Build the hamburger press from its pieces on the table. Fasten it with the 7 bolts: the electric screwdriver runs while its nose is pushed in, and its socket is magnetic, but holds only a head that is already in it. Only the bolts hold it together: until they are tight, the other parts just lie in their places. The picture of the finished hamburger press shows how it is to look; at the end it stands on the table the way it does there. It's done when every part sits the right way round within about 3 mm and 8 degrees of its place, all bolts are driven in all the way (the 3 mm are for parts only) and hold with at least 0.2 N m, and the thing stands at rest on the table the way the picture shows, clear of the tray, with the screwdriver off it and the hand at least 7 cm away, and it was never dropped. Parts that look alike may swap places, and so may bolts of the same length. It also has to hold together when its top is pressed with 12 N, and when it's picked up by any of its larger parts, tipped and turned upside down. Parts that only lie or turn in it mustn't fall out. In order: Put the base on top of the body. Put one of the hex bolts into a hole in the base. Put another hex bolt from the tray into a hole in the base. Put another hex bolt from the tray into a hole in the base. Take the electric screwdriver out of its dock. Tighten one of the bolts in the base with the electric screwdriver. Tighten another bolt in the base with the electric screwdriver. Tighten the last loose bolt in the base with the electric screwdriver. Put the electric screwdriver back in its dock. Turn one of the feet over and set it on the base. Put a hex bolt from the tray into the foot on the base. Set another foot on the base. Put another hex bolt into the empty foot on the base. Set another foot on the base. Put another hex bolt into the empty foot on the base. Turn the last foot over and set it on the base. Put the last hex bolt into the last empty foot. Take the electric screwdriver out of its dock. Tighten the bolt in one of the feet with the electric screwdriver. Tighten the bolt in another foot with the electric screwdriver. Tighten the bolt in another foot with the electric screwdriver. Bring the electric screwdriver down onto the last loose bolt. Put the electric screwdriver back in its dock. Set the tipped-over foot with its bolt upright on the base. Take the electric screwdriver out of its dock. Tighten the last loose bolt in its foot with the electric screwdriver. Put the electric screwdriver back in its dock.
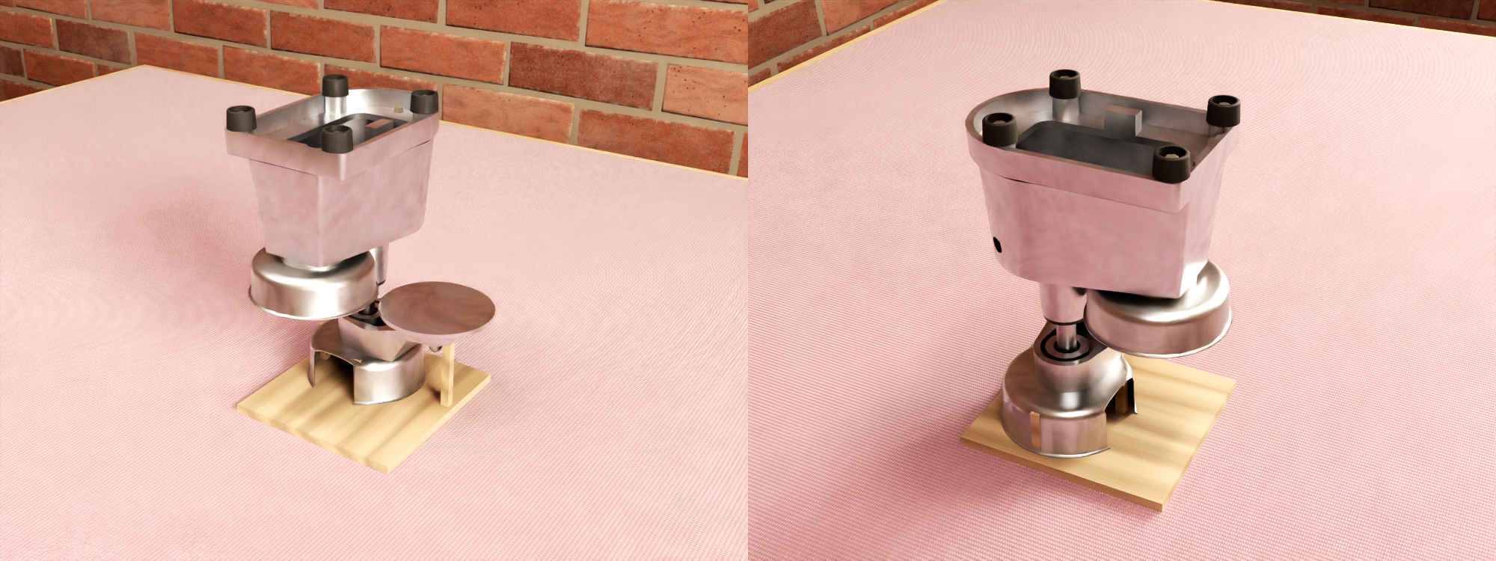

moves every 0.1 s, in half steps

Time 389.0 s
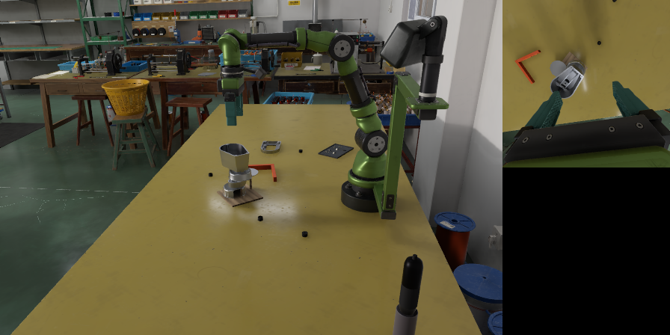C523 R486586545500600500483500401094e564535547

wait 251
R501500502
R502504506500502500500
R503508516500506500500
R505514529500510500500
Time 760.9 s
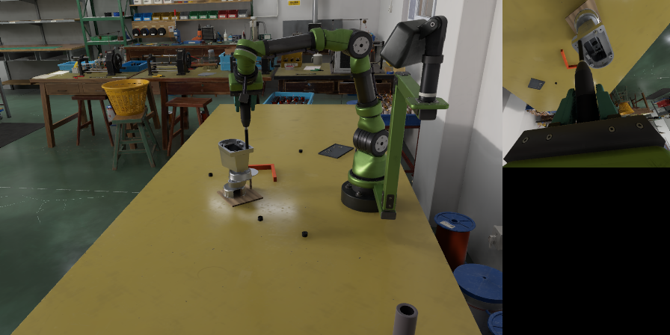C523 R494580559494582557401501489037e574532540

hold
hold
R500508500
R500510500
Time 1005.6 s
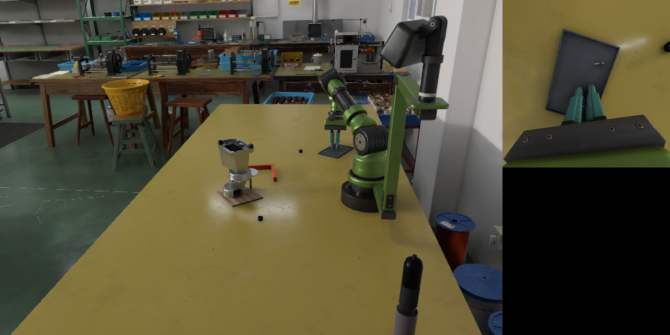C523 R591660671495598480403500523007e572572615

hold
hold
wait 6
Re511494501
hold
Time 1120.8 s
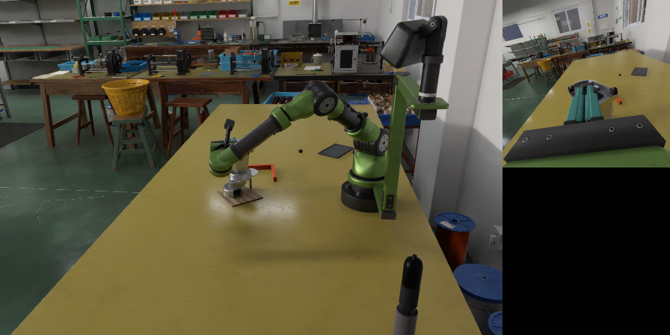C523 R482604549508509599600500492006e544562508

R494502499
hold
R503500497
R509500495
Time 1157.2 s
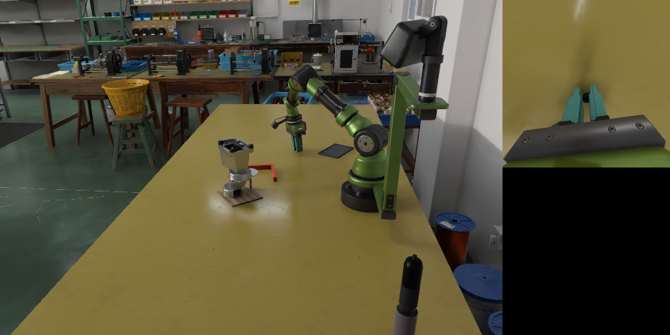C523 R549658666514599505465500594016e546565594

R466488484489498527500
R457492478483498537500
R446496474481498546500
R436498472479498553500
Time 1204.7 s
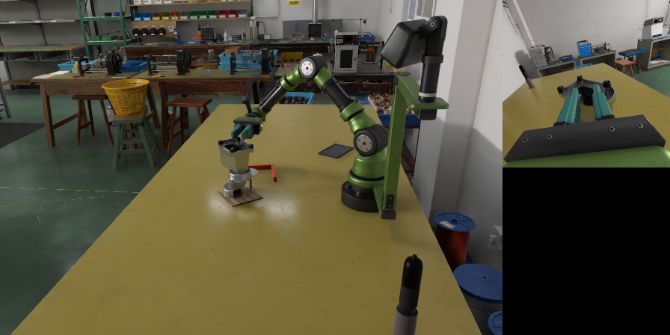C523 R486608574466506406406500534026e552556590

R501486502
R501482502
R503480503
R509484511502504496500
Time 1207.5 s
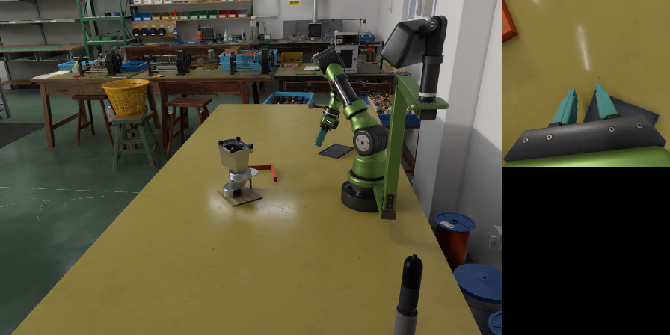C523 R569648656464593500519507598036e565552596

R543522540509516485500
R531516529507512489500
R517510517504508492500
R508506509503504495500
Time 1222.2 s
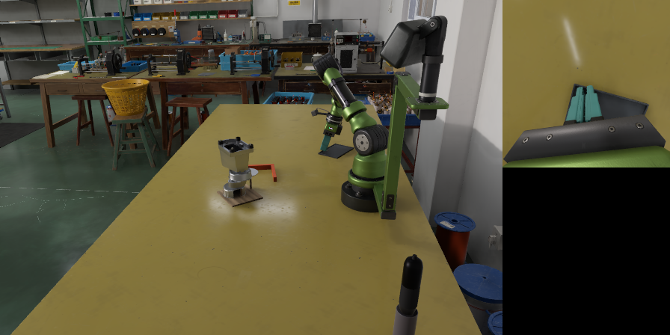C523 R576657663473596507527500596006e565557601

R490478490497496503500
R484472480495494507500
R475468469494490512500
R464466455491482518500
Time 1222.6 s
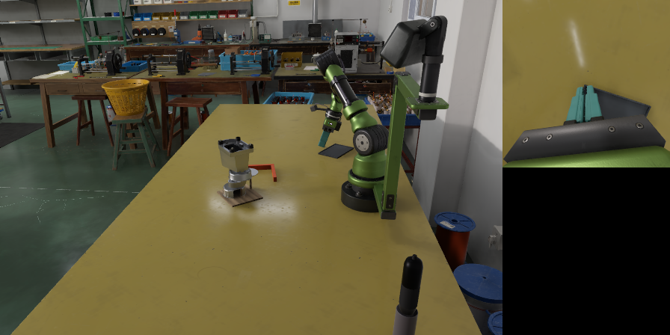C523 R574652659470595504523503597006e566553597

R455464444488478523500
R446462433484474528500
R438460424484472531500
R439458421482472532500
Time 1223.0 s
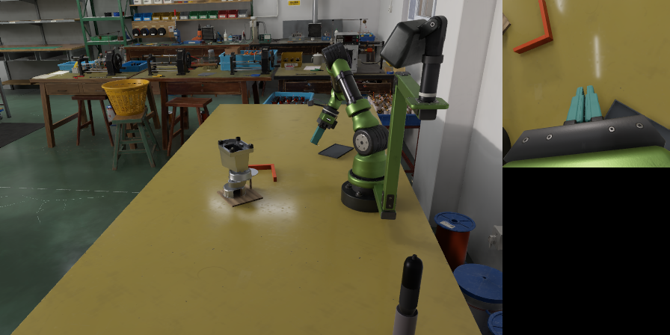C523 R561642644451586486501516599006e571547592

R439456421482470532500
R439454421482470532500
R439454421482470532500
R440454420482468532500
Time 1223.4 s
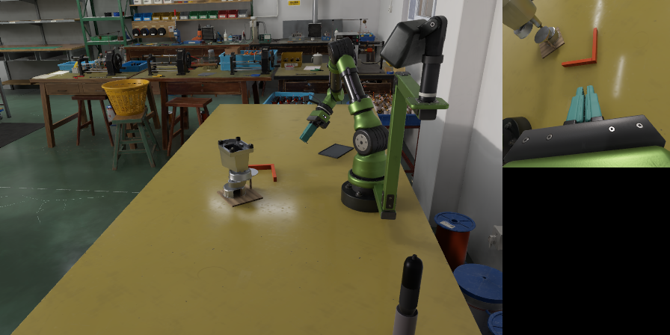C523 R547632627438569464474526593006e574543588

R444456422482470532500
R444454422482470532500
R444452422482470532500
R445454419482470532500
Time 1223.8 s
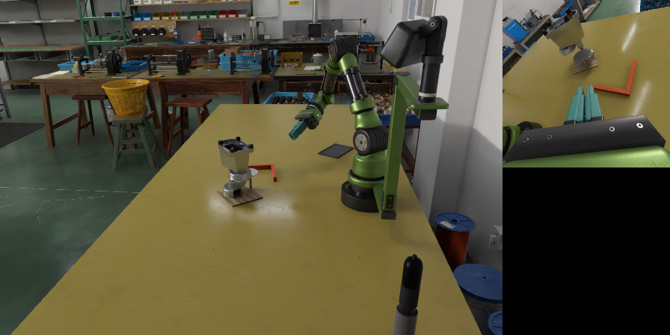C523 R535622609435548441447527581006e575541586

R445456419482470532500
R446456420482470532500
R449454421482470532500
R448454423482470532500
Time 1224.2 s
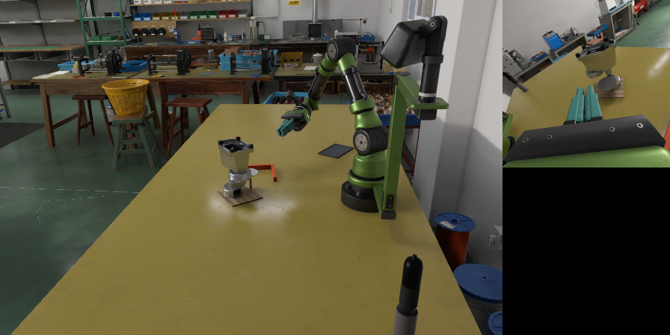C523 R523612591442523422425520562006e574542586

R448456426484472531500
R453458432485474530500
R461460439486476527500
R468468448488480523500
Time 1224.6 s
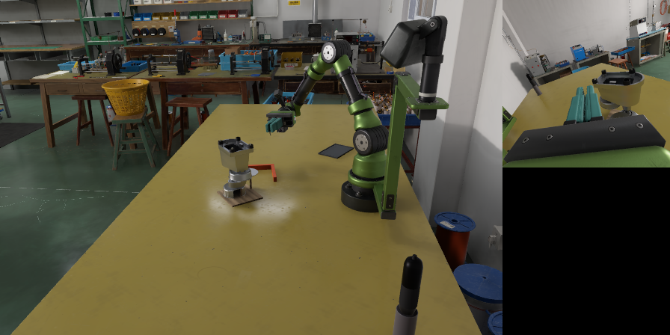C523 R513602576457502410410508543006e569544587

R473476457491484518500
R479484471494488512500
R486490483496494508500
R494496492497498503500
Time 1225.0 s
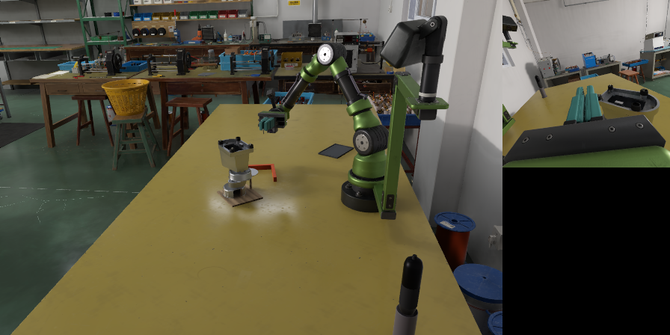C523 R508598569466493406406500534006e566545587

hold
hold
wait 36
R498500501
R493500503
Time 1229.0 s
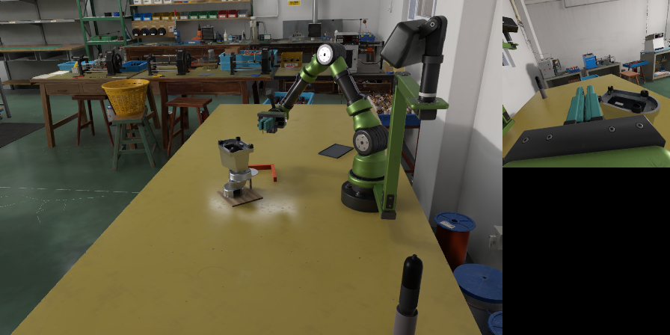C523 R508598569466492406406500534006e566545588

R484500505
R472500510
R459502513501500502500
R450502517
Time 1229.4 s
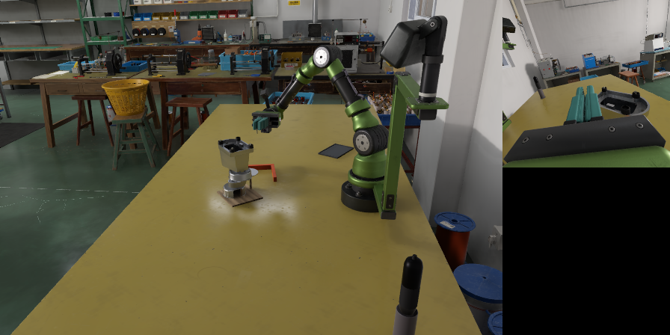C523 R501599571466493406406500534006e563548589

R444502520
R445504518
R453506515
R464510513
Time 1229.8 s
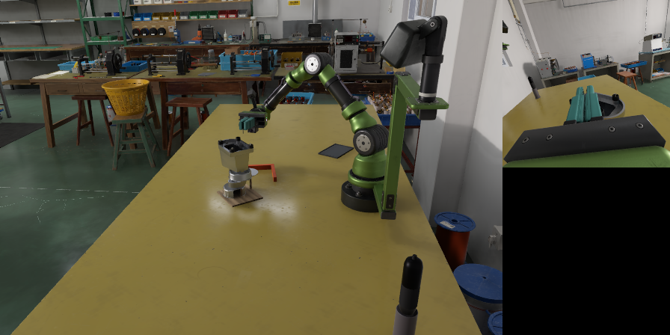C523 R490600574467493406406500533006e556554591

R476514509
R488516504500500500500
R496514501
R500510500
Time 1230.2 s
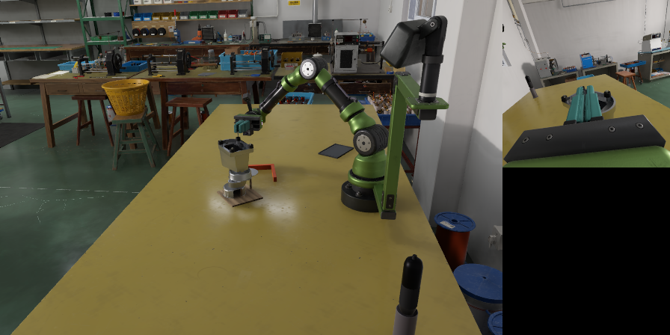C523 R486603576467493406406500534006e553557593

R500506500
R500504500
hold
hold
hold
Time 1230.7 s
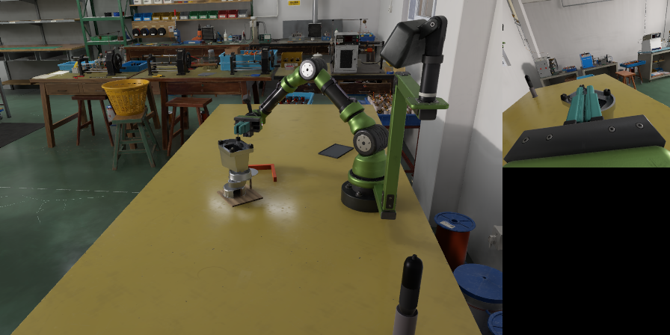C523 R486604576467493406406500534006e553558593

Re509500508
hold
hold
hold
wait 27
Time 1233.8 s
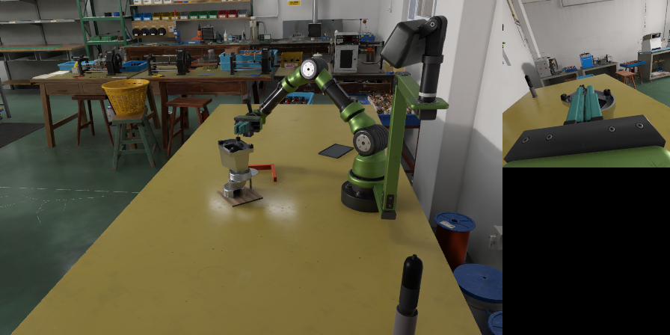C523 R486604576466493406406500534006e554558594

R497500500
R493502498
R493502498
R497502500
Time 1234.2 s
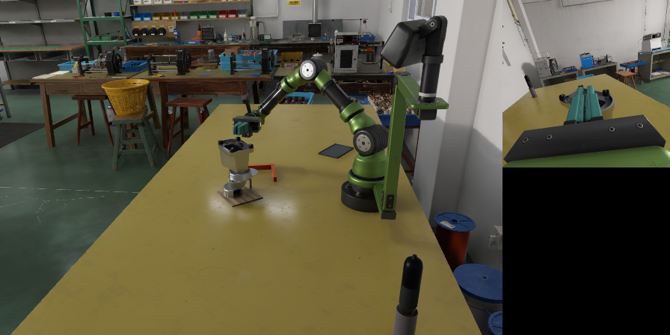C523 R485604575467493406406500534006e553558594

R503500497
R509500495
R509500495
hold
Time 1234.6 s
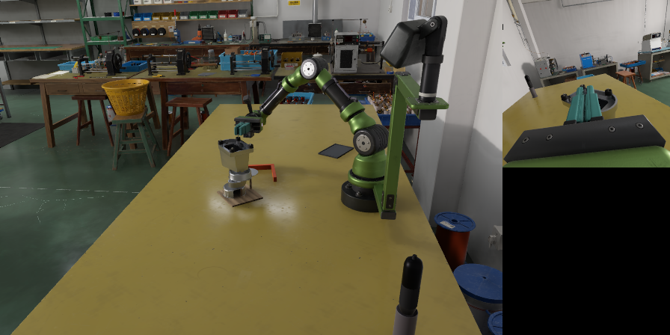C523 R487604575466493406406500534006e554557594

R503500503
R505500509
R505500509
hold
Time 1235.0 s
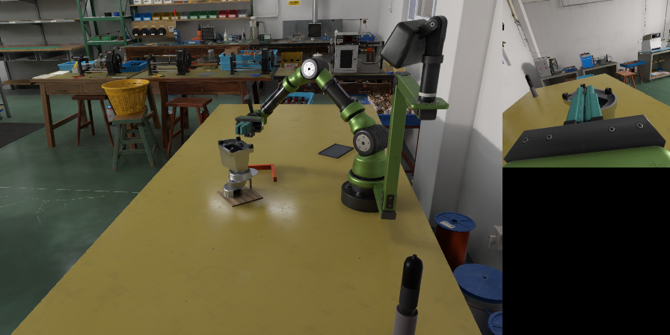C523 R488604576466493406406499534006e554558595

R497500503
R491500505
R491500505
hold
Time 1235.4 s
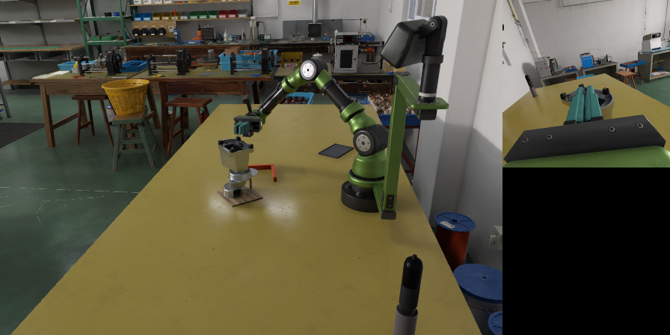C523 R486604577467493406406500533006e554559595

R500500497
R502500493
R502500493
hold
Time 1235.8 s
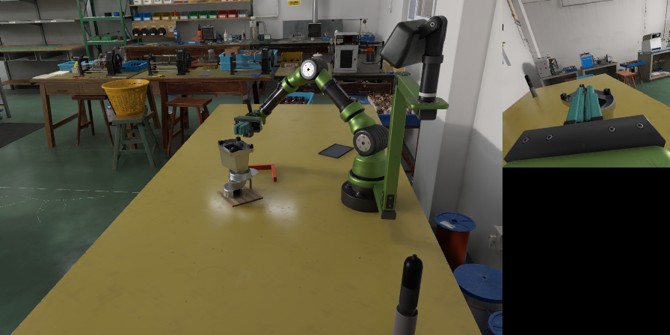C523 R487604576467493406406500534006e554558594

hold
R500502500
R500504500
R500506500
hold
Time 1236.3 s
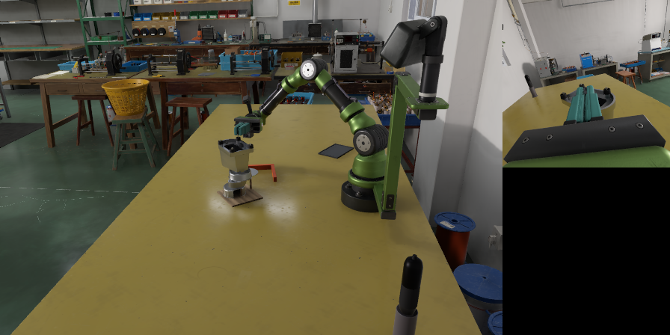C523 R486605576466492406406499534006e553558595

R500506500
hold
hold
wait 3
Re510502510
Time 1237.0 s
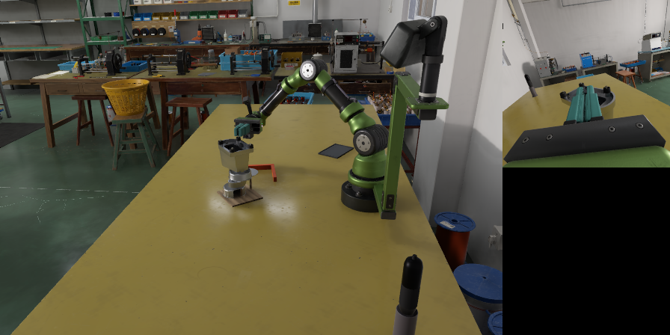C523 R486605576467493406406500534006e553559595

hold
hold
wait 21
R500502500
hold
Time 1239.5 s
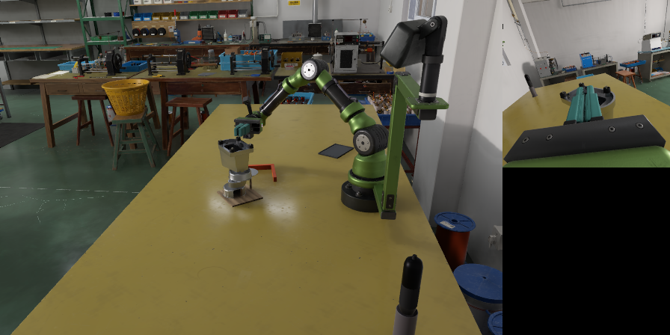C523 R487605576467493406406500534006e554559596

R500502500
R500502500
R500502500500500500514
R500502500500500500507
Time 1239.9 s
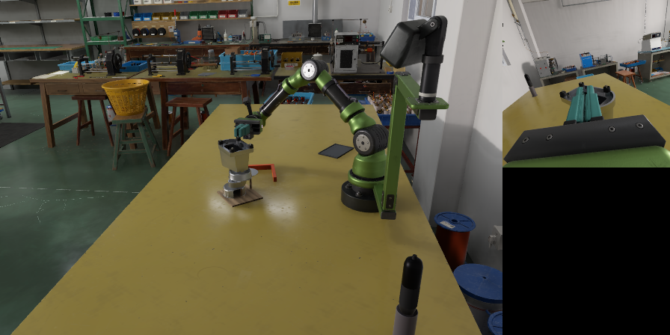C523 R487606576467493406406500534006e554559596

R500500500
hold
hold
hold
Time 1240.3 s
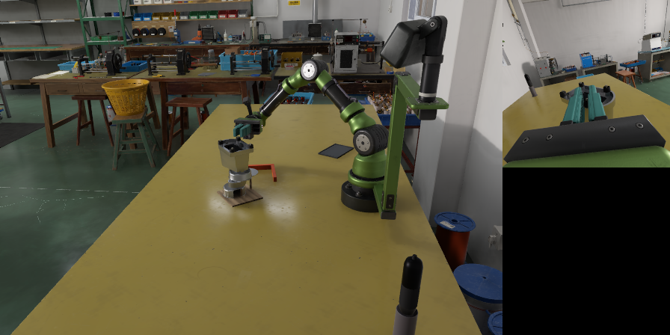C523 R487606576467493406406500534013e554559596

hold
hold
hold
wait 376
R500498500
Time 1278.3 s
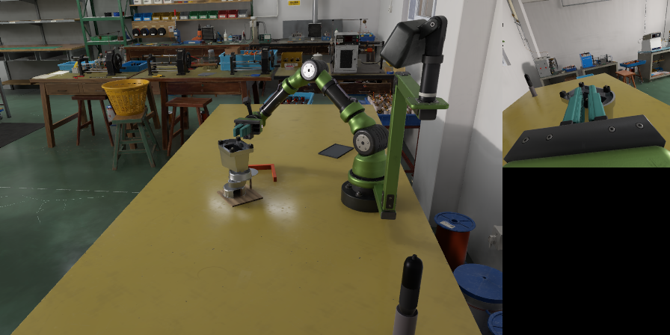C523 R487606576467493406406500534013e554559596

R500492500
R500488500
R503486497
R505482493501498502540
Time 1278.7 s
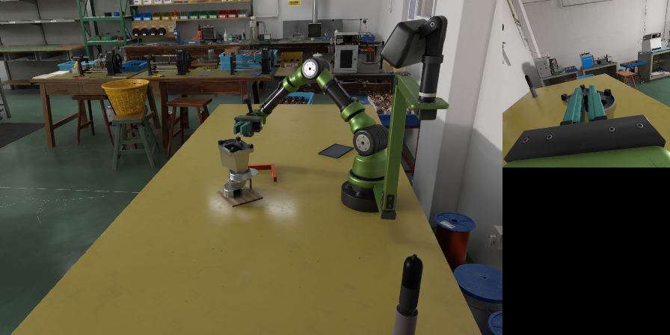C523 R487603575467493406406499533013e555558596

R507480484507494505540
R512480470510488510540
R522482454514482514540
R529486441516478520540
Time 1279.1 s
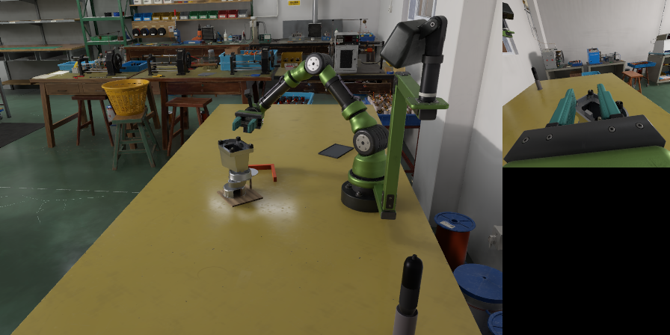C523 R491599567477499403403488523049e557554592

R535490425520472525529
R540490413523468528500
R542490409524466532500
R542492409522462536500
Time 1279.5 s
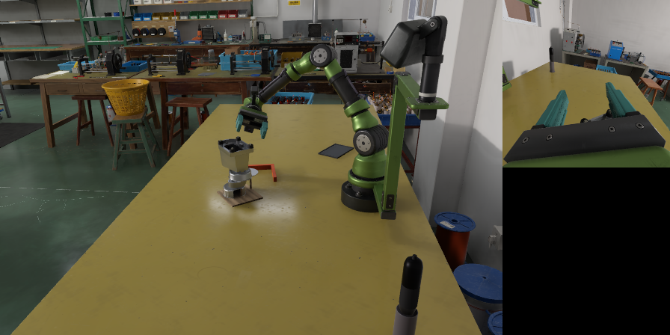C523 R499597548500513401407464495070e560546584

R544494408519462536500
R547498405517462537500
R548500407516462539500
R544498408513460538500
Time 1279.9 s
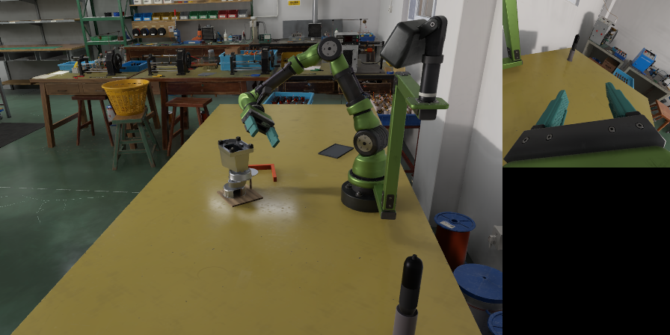C523 R509596530520527406424444468070e563540574

R540498409511460540500
R539498412510460541500
R540498413507460541500
R543498414504458540500
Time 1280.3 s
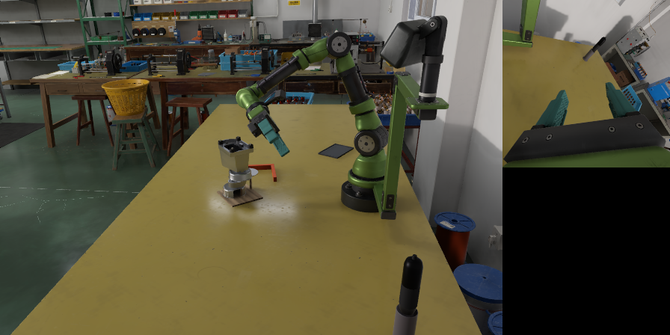C523 R518596510537543418458429444070e566536564

R543500414501458540500
R541502410500458541500
R540502409497458541500
R541504410497458541500
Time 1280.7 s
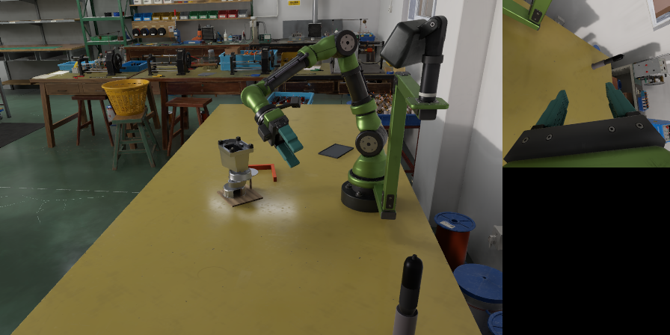C523 R528596487547558433508422438070e567534556

R541504410494458541500
R541504410491456540500
R539506412490456539500
R538508410490456539500
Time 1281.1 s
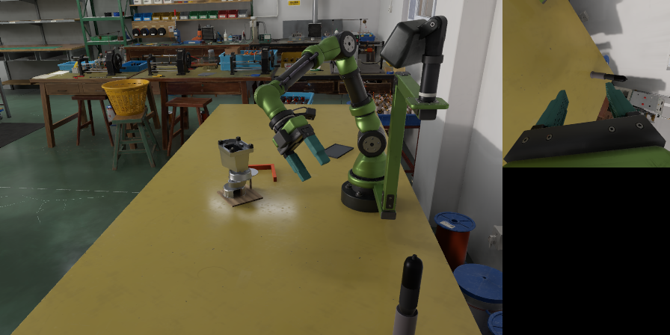C523 R537598467548570446551428452070e565535550

R537510409487456538500
R535510410485456538500
R534510408483456537500
R533512407483456537500
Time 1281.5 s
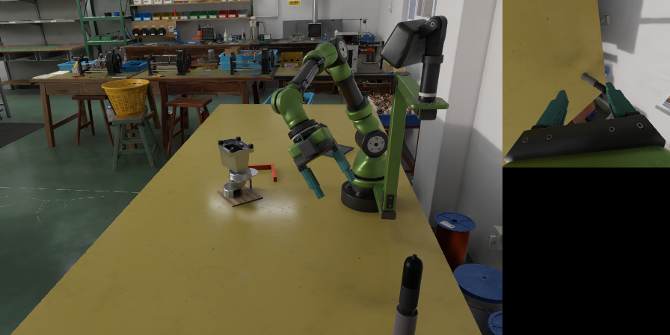C523 R544600449544576453579442479070e557538542

R533512407482456535500
R533512407481456534500
R531512408479454535500
R530512406478454533500
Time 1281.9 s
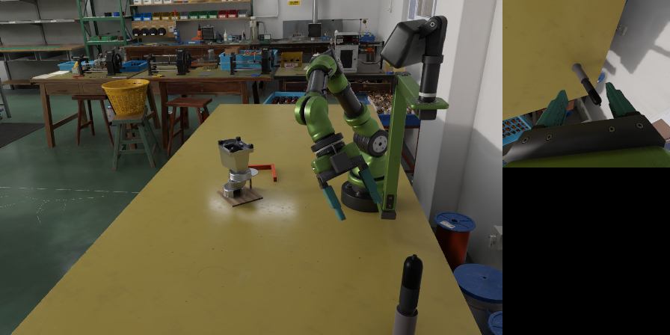C523 R552602428539581457592465517070e551545527

R528514411478458530500
R527514419479462528500
R523512430480466524500
R518510442484472521500
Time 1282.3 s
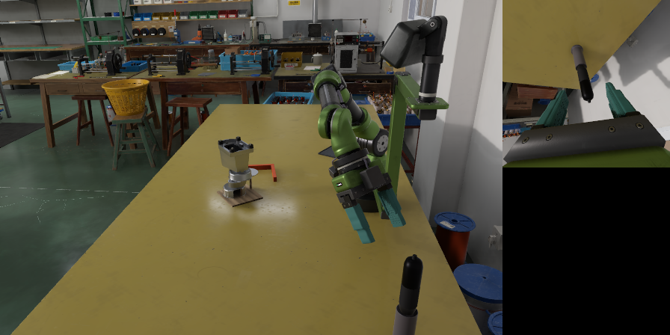C523 R559605410535582455587489549070e550553513

R513508459489482514500
R508506475493490508500
R503504487495494504500
hold
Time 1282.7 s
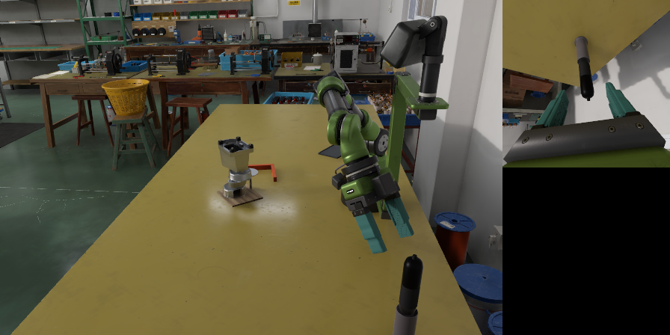C523 R561606403534582454581500559070e551556507

R499500498
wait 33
R500500500500500500486
R503504497
R505510493
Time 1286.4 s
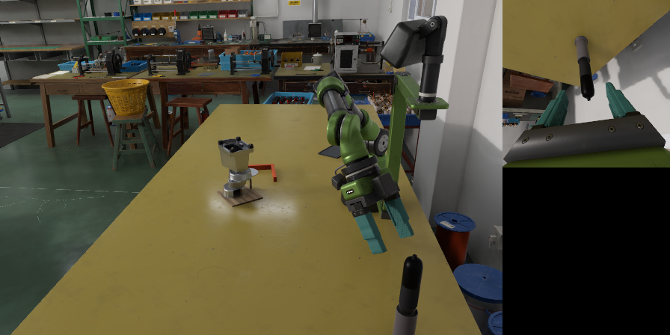C523 R562606403534582453581499558070e551556507

R508520488
R512528483
R515536477
R520542474
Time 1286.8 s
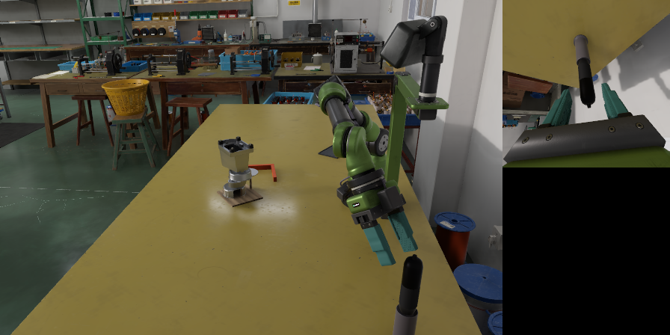C523 R564612400534582454581499558056e551559504

R518540475500500503500
R517538476
R515532480
R510528484
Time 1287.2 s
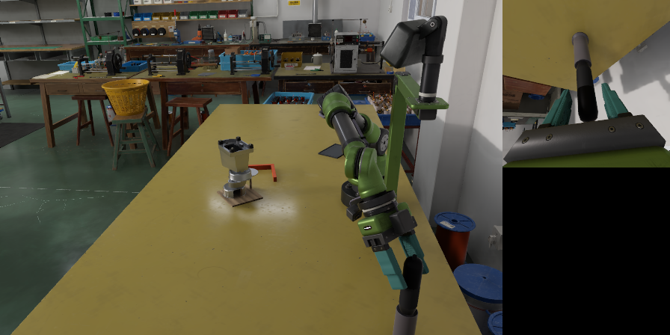C523 R568621394533582454581500558056e552564498

R510522487
R507518489
R505512493
R503508495
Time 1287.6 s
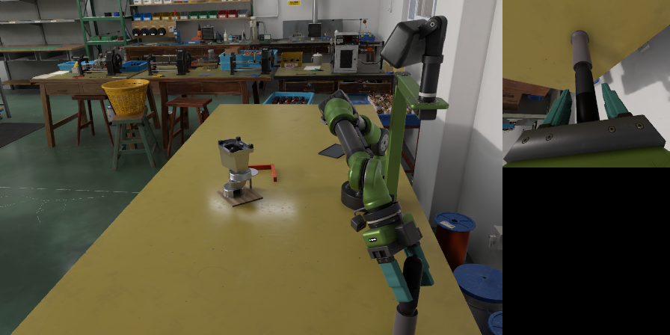C523 R570625392533582454581500558056e553566496

hold
R500502500500500500460
R500500500500500500460
R500500500500500500460
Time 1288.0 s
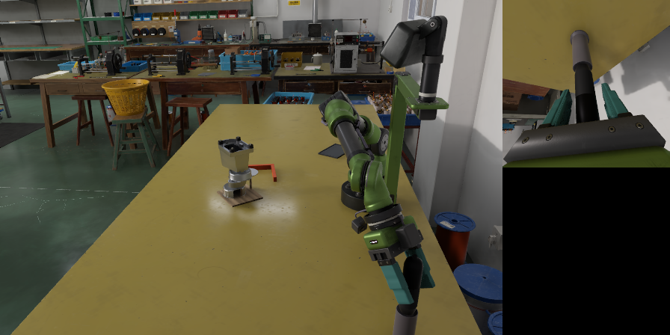C523 R570625392533582454581500558056e553567495

hold
R500500500500500500460
R500498500500500500462
hold
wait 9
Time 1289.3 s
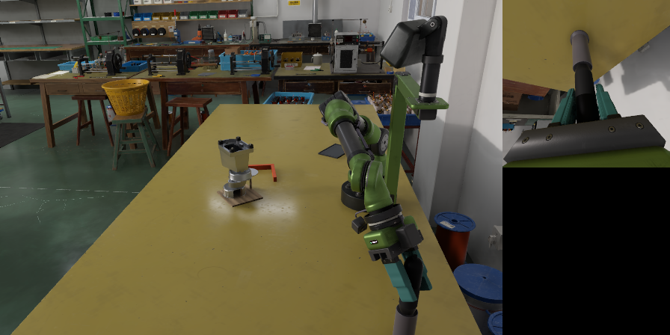C523 R570625392533582454581500558037e553567495

Re510492500
hold
hold
hold
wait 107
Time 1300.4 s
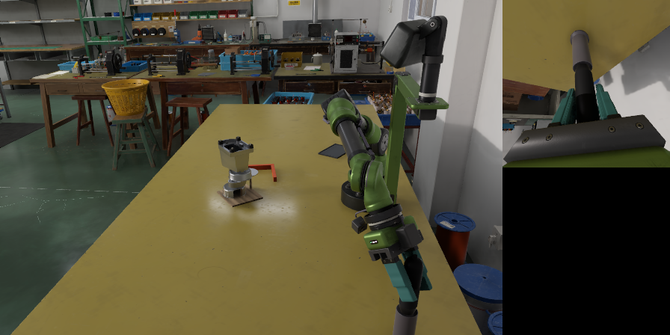C523 R570625392533582454581500558037e554566495

R500494500
R500486500
R500476500e492500506
R500466503
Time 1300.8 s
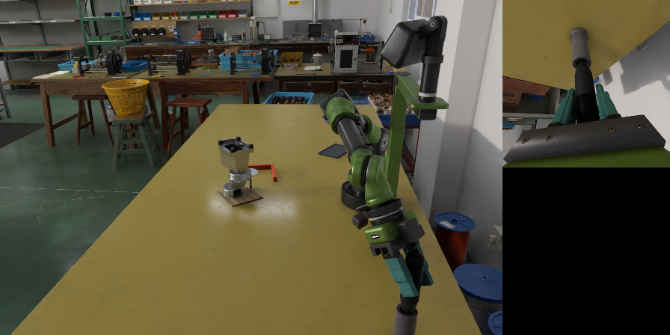C523 R570622392533582454581500558037e554566495

R498458501e494498505
R499450498
R497446500
R500440500
